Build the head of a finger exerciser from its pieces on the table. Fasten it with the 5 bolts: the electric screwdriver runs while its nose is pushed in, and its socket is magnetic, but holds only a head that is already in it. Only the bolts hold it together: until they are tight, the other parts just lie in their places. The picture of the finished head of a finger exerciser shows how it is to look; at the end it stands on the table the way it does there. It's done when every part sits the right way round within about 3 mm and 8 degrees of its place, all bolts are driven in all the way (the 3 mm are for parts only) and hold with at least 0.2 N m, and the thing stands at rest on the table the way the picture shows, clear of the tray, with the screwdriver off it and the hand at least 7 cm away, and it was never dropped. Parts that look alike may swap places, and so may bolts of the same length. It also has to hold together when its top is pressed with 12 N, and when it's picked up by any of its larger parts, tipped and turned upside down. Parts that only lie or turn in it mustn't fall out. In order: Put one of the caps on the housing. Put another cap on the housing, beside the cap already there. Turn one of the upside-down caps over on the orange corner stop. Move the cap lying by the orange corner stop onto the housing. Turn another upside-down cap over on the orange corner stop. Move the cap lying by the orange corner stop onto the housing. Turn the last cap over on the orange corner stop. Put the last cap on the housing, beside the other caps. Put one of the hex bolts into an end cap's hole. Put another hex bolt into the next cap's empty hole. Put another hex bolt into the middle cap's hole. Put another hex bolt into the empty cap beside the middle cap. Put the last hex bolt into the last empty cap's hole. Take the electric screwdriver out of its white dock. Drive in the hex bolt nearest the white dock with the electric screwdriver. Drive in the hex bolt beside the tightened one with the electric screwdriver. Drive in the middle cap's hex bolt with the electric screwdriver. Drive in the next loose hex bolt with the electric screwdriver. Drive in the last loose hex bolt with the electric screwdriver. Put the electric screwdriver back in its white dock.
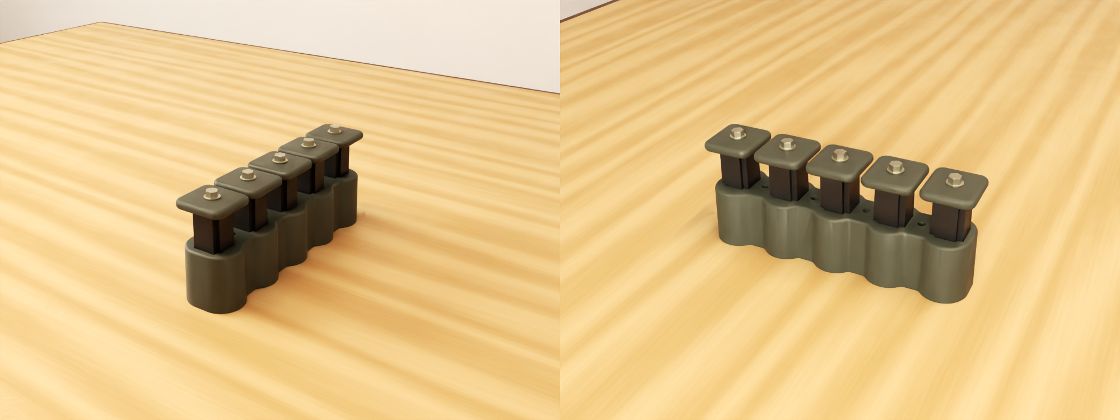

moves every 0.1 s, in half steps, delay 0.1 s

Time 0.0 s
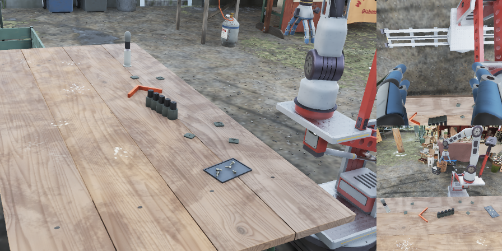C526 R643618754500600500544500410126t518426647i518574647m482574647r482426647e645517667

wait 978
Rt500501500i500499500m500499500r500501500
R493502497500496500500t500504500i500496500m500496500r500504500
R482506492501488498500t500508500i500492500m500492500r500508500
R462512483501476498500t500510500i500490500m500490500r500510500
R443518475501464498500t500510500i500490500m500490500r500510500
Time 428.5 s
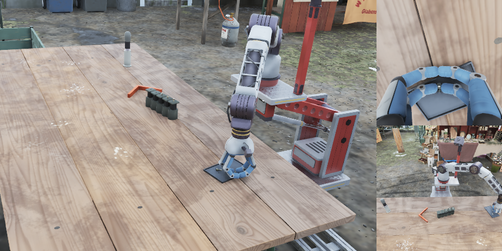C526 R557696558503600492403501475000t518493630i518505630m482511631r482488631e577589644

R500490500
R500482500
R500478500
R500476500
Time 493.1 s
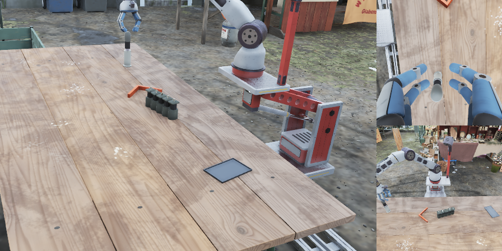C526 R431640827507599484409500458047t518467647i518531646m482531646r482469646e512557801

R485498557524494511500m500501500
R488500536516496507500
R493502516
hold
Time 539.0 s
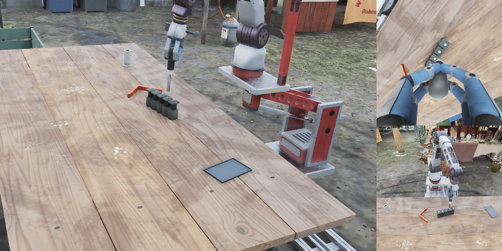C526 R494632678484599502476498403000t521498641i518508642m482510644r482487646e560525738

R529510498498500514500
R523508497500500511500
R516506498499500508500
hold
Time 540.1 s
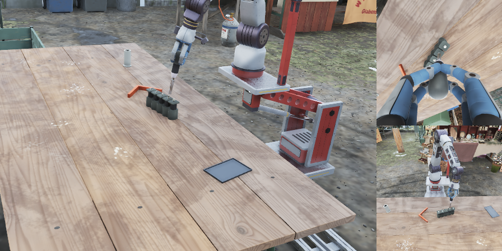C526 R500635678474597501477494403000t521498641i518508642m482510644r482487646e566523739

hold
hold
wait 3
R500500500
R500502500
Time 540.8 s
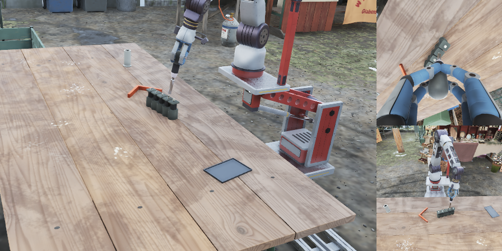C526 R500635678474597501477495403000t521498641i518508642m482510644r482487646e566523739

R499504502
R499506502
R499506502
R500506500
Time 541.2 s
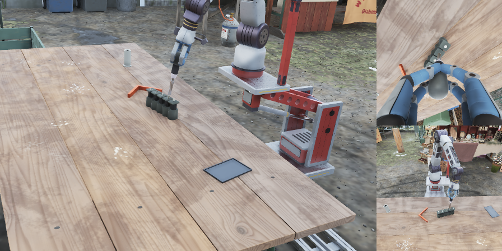C526 R500636678474597501477495403000t521498641i518508642m482510644r482487646e565523739

R498506499
hold
R500502500
R500500500
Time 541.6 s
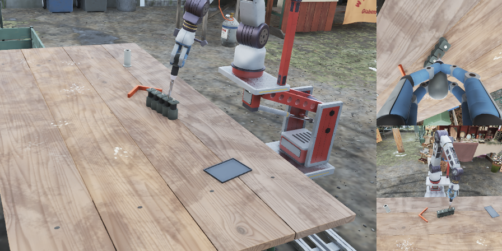C526 R499637678474597501477495403000t521498641i518508642m482510644r482487646e565524738

hold
R497498501499500497500
R494496499500500496500
R489494500501500494500
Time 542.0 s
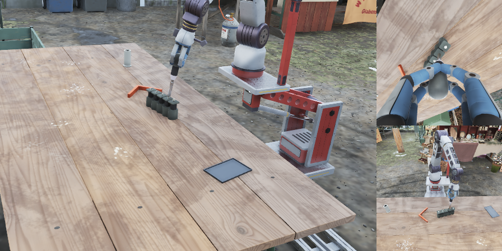C526 R499637678475597501477495403000t521498641i518508642m482510644r482487646e565524738

R486494498502500490500
R481496498501500487500
R479498497502500486500
R481496498501500487500
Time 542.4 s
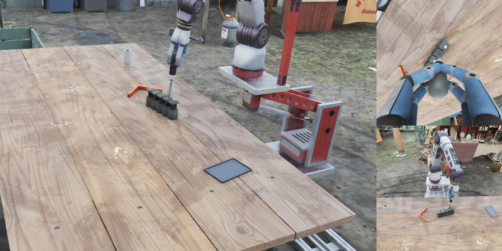C526 R495637678483599502476498403000t521498641i518508642m482510644r482487646e560526736

R483498499500500489500
R486498498501500492500
R489500500501500494500
hold
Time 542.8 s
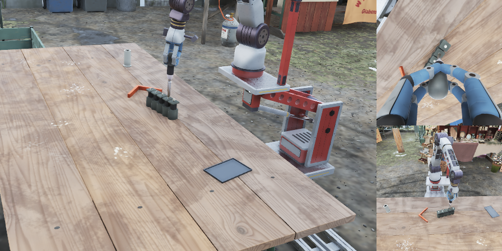C526 R493637677489599503476501403000t521498641i518508642m482510644r482487646e557527735

hold
hold
hold
hold
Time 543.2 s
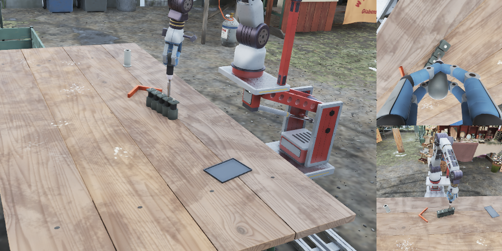C526 R493637677490599503476501403000t521498641i518508642m482510644r482487646e556528734

hold
hold
hold
hold
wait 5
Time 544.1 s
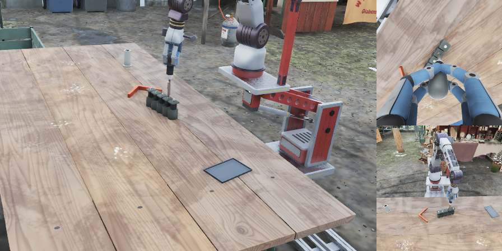C526 R493637677490599503476500403000t521498641i518508642m482510644r482487646e556528734

hold
hold
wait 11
R502498501
hold
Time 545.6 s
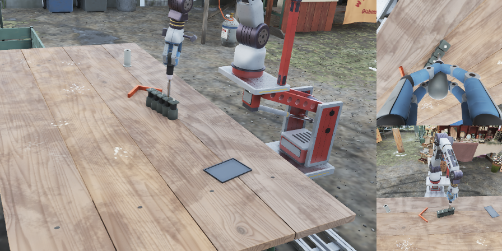C526 R493637677490599503476500403000t521498641i518508642m482510644r482487646e556528734

hold
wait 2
R499498502
hold
hold
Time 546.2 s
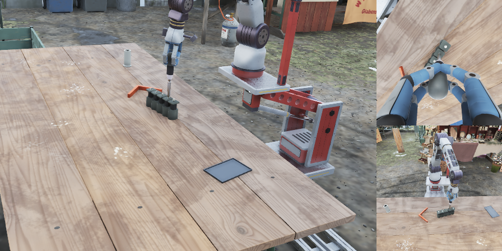C526 R493637678490599503476500403000t521498641i518508642m482510644r482487646e556528734

hold
hold
hold
hold
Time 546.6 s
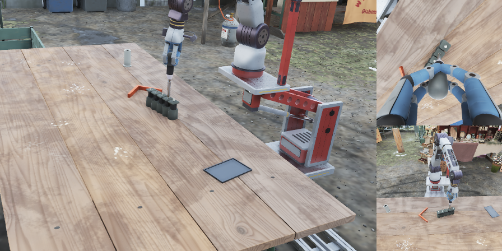C526 R493637678490599503476500403000t521498641i518508642m482510644r482487646e556528734

hold
hold
hold
R500500500
R500502500
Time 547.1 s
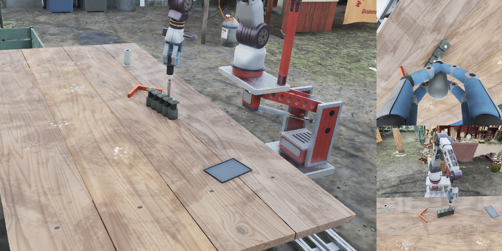C526 R493637678490599503476500403000t521498641i518508642m482510644r482487646e556528734

hold
R500504500
hold
R500506500t497519487
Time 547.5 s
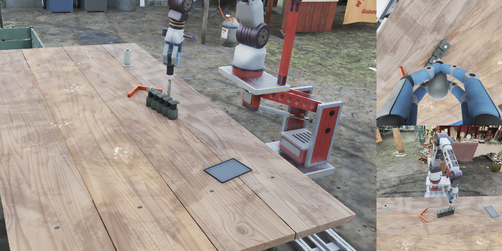C526 R493637678490599503476500403000t521498641i518508642m482510644r482487646e556528734

hold
Ri500464476
hold
hold
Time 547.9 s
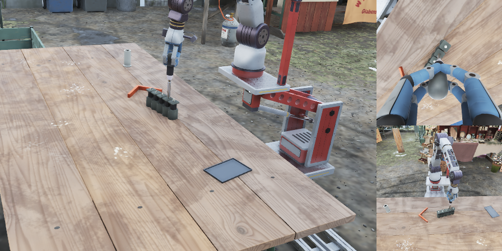C526 R493637677490599503476500403000t521498641i518508642m482510644r482487646e556528734

hold
R502508501
R502516501
R500522500
R500526500
R502532501
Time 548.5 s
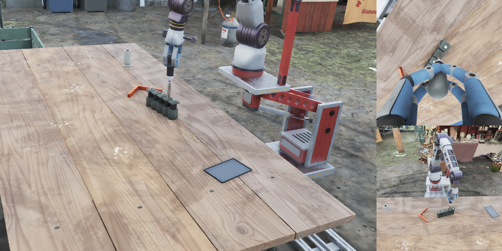C526 R493638677490599502476500403000t521498641i518508642m482510644r482487646e556528734

R501536503
R501538503
R501540503
R503540503503500497500
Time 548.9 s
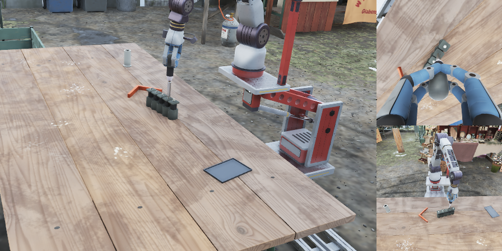C526 R493639677489599502477499403000t521498641i518508642m482509644r482487646e556528734

R502542505
R500540504
hold
R501538503
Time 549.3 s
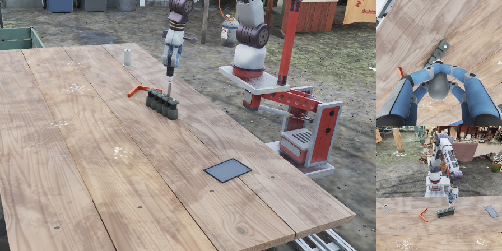C526 R493639677489599502477500403000t521498641i518508642m482509644r482487646e556528734

hold
hold
R502538505
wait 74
R501534503
R501530503
R501526503
R500518504
R501510503
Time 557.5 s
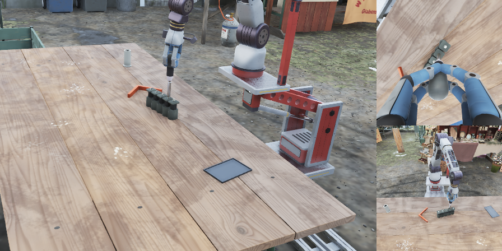C526 R493638677490599503477500403000t521498641i518508642m482509644r482487646e556528734

R501504503
R502500501
R499496502
R500498500
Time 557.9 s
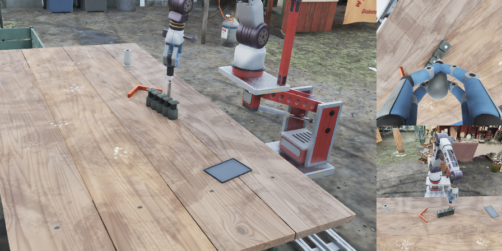C526 R493638678490599503477501403000t521498641i518508642m482509644r482487646e556528734

R500500500
hold
hold
hold
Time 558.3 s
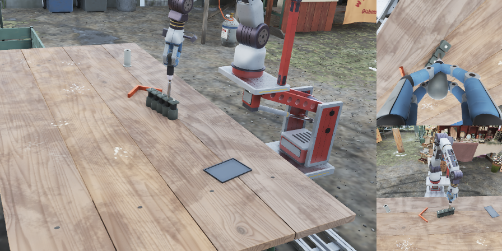C526 R493637678490599503477501403000t521498641i518508642m482509644r482487646e556528734

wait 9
R500500500
hold
R500498500
hold
R498496499
hold
R497496501
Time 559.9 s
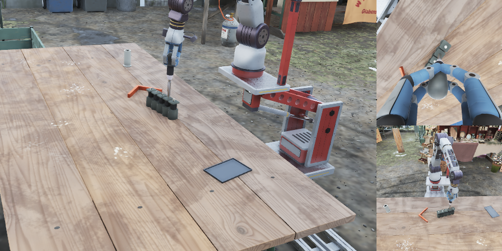C526 R493637678490599503477501403000t521498641i518508642m482509644r482487646e556528734

hold
hold
hold
hold
hold
